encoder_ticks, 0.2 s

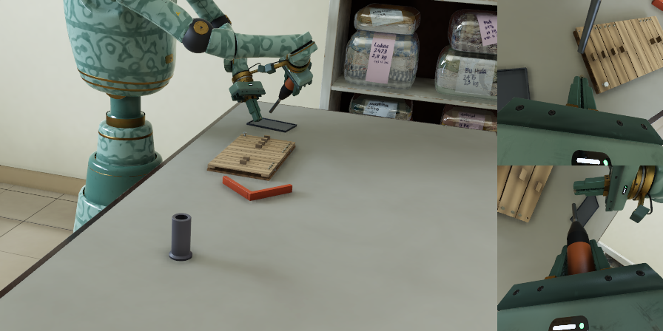R joints 60 0 -47 45 111 -96 7, 530 54 189, -21 67 -71, -69 42 60, 37. L joints 31 40 -70 108 28 -51 -122, 417 96 65, 51 -41 -75, -54 -84 9, 2. Torso joints 399. Base. Camera 902 -1881 643, -23 91 -34, 96 27 6
2733,2047,1514,2559,3305,951,2127,37,2396,2508,1246,3275,2369,1463,660,2,399,0,0,2048

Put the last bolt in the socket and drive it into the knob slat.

2731,2026,1528,2510,3344,931,2126,0,2362,2525,1259,3296,2301,1450,684,4,399,0,0,2048
